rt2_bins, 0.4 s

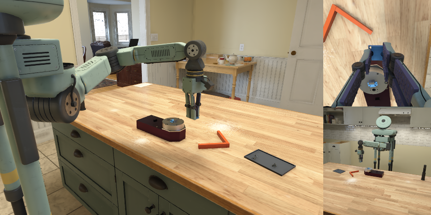R 687 -159 919, 1 -1 -100, -99 14 -2, 19. Base. Camera -1 -631 1222, 69 65 -32, 68 -73 -1

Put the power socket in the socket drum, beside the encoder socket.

0 141 195 115 128 128 142 255 128 128 128
